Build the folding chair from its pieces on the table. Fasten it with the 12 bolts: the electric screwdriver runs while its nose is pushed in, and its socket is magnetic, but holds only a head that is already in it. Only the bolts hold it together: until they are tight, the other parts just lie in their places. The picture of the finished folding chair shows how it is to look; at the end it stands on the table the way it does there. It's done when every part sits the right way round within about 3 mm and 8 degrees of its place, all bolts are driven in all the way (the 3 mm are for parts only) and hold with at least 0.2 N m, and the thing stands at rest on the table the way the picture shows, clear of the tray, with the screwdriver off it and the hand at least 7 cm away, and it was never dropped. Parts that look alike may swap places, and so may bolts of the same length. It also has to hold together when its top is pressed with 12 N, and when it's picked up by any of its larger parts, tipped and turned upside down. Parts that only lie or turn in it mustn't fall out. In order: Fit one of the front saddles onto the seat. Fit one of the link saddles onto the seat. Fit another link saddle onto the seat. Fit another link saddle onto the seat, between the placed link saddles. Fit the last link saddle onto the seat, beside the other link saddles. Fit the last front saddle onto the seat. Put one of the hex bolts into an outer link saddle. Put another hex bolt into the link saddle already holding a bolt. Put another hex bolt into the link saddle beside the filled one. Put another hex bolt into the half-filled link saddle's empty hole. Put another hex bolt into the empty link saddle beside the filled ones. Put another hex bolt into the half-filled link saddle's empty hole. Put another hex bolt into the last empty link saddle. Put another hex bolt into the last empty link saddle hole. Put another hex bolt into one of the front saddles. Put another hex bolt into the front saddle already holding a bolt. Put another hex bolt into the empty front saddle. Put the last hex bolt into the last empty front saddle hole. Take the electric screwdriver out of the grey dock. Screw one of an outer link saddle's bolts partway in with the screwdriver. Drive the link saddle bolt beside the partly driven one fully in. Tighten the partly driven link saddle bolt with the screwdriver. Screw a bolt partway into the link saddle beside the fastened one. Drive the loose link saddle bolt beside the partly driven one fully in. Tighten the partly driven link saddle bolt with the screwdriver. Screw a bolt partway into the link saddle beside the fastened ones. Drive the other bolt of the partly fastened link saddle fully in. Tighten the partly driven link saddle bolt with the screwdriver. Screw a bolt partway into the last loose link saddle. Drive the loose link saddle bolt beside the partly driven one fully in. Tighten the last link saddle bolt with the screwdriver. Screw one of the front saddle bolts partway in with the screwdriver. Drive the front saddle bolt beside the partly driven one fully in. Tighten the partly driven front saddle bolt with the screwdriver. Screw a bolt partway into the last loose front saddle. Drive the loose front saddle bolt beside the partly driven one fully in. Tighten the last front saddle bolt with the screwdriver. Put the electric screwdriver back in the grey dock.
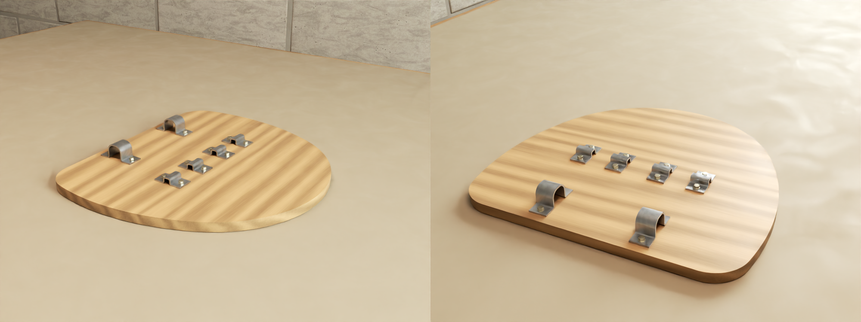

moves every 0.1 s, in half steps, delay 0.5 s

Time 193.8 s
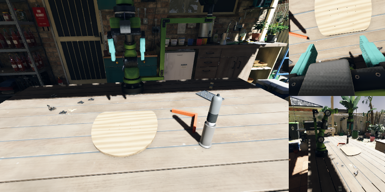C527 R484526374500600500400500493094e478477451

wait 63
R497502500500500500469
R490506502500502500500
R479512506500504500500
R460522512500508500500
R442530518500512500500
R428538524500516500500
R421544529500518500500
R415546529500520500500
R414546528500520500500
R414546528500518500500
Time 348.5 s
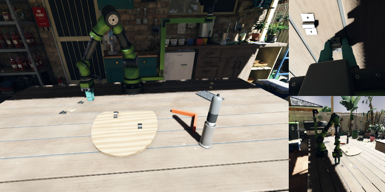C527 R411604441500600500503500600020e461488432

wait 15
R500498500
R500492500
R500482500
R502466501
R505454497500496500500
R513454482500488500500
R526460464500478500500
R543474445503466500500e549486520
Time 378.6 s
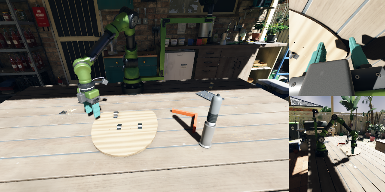C527 R431592385500600500424500565052e479491425

R408502538500550500500
R414504537499548502500
R425506530499542502500
R443510522500532500500e464532487
R463512515502520501500
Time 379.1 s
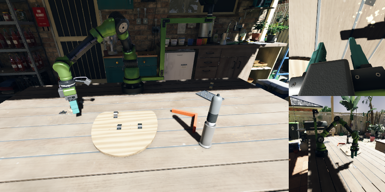C527 R402593396500600500468500595052e466497420

R481512507500510503500
R495510503
R500504500500500500500
hold
R500500500
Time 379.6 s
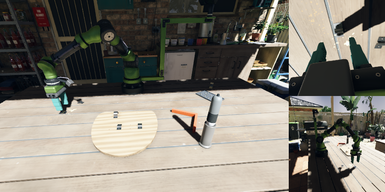C527 R385595403500600500502500600052e454505416

hold
hold
hold
hold
hold
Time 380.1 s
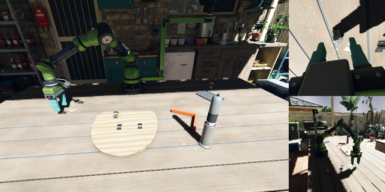C527 R384596404500600500503500600052e454506416

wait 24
R500504500500498500496
R497512500500496500500
R496524502500494500500
R497534503500492500500
R499536502500492500496
R500526500
R500514500500500500496
hold
R500502500500500500496
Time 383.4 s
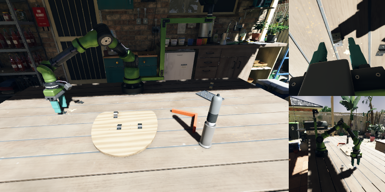C527 R383600404500600500499500600048e452508415

hold
R500500500500500500496
hold
R500500500500500500496
hold
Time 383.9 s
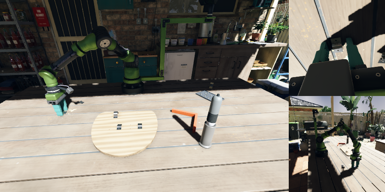C527 R383604404500600500497500600036e451509415

R500500500500500500496
hold
R500500500500500500496
hold
R500500500500500500496
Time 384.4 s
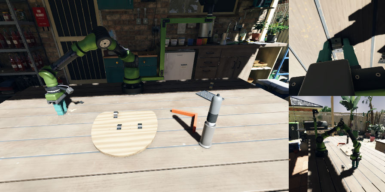C527 R383604404500600500497500600024e451509415

hold
hold
hold
hold
hold
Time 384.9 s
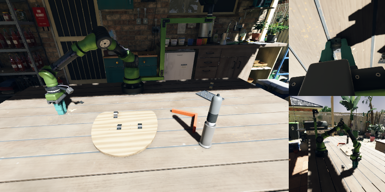C527 R383604404500600500497500600020e451509415

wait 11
R500498500
R500492500
R500482500
R500466500
R504454498500496500500
R519452493500490500500
R539460486500482500500
R564474476500472500500
R583488469501462498500
R594496463501456498500e562472512
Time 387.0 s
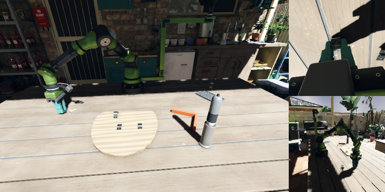C527 R384598404500600500496500600020e453506416

R598498461501454498500
R602500462500454500500
R603500465498452499500
R600500465500452497500
R600502465501454498500
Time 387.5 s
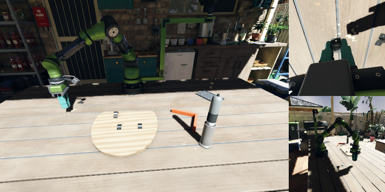C527 R401591397500600500468500595020e466497420

R601502464500454500500e548488518
R604500464500454500500
R604498464500452500500
R605498465500452500500
R604500464498454499500
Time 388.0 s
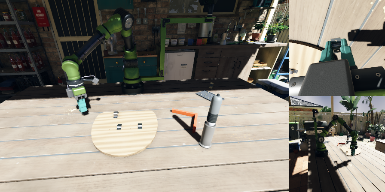C527 R426591388500600500434500575020e479490426

R600502462501454498500
R597502463501454498500
R594504466500456500500
R580510472498464499500
R561520479498472499500e525516490
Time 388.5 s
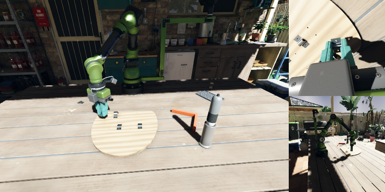C527 R457591378500600500407500536020e490488431

R536528486500484500500
R517530493500492500500
R504524498
R500516500
hold
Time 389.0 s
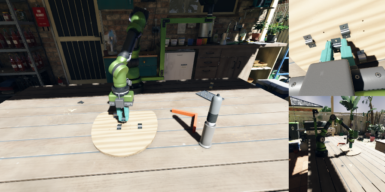C527 R478593370500600500400500502020e497491430

hold
hold
hold
hold
hold
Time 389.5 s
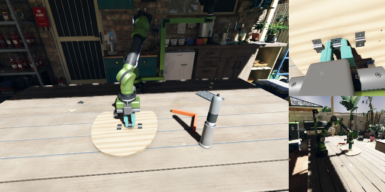C527 R481599369500600500400500496020e498494427

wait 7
R500504500
R502506501
R502510501499500502500
R500512500
R500510500
R499506502
R500500500
hold
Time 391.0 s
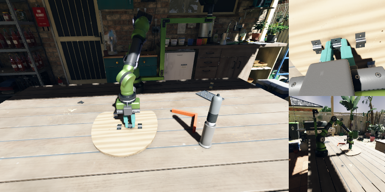C527 R481600369500600500400500497020e499494427

hold
hold
hold
hold
hold
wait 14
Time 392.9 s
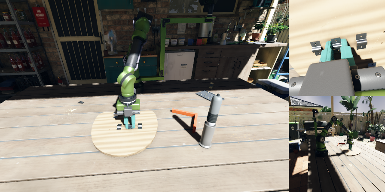C527 R481601369500600500400500496020e499494427

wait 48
R500500500500500500514
R500500500500500500510
hold
hold
hold
hold
hold
hold
hold
hold
hold
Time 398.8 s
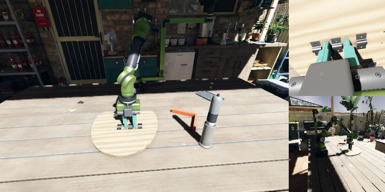C527 R481601369500600500400500496030e499494427

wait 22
R500496500
R500488500
R500478500
R496472502500498500500
R486470509500494500500
R474472520503490500522
R455480533504482501500
R439488545504474501500
R427494556506468500500
R420498560507464501500
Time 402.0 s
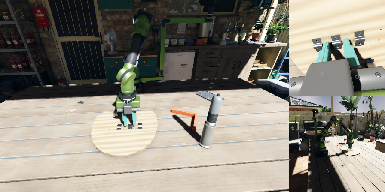C527 R480596370500600499400500494030e497491430

R419500562506462502500
R419500562506464502500
R416498562506464502500
R416498562507464504500
R416498562506464505500
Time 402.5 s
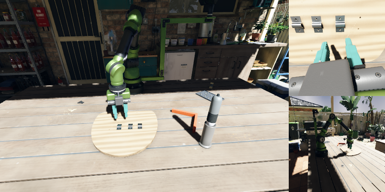C527 R466592381499600503404500473051e488485435

R418498563505464504500
R417498561505464504500
R416500559506464505500
R415502564505462507500e474496512
R415502566503462505500
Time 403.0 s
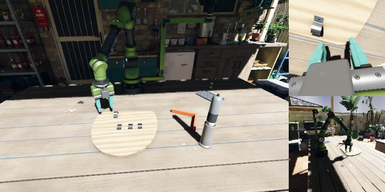C527 R444592397495600508418500443052e477481440

R418502566503464505500
R419502562503464505500
R420502558503466505500
R425504552503468505500
R440508541503474505500
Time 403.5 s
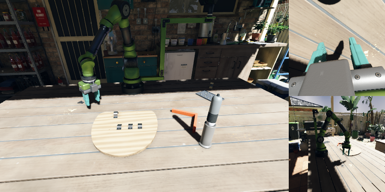C527 R421592414488599508442500418052e469479445

R459510528502482504500
R478510516500490503500
R492508506
hold
hold
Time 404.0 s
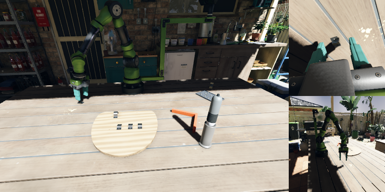C527 R399593430481598506472500404052e459480448

hold
hold
hold
hold
hold
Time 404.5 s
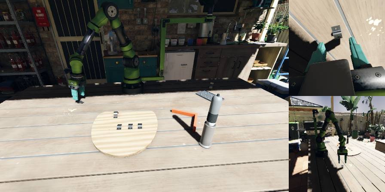C527 R396595432480598505476500403052e456481448

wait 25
R500502500500500500496
R500508500500498500500
R501518498500496500500
R500530494500494500500
R498536493500494500500
R497528497499496502496
R500518497
R500508500500498500496
hold
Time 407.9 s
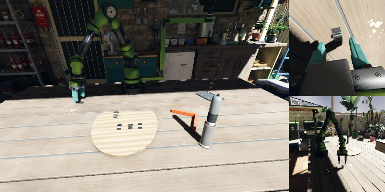C527 R396599432480598505479500402048e454482446

R500500500500500500496
hold
R500500500500500500496
hold
R500500500500500500496
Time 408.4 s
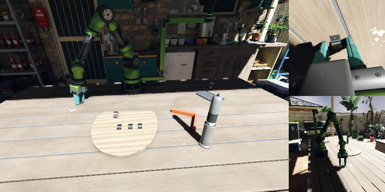C527 R396603431479598504481500402036e451484444

hold
R500500500500500500496
hold
R500500500500500500496
hold
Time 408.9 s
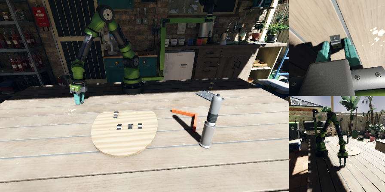C527 R396603431479598504481500402028e451484444

R500500500500500500496
hold
hold
hold
hold
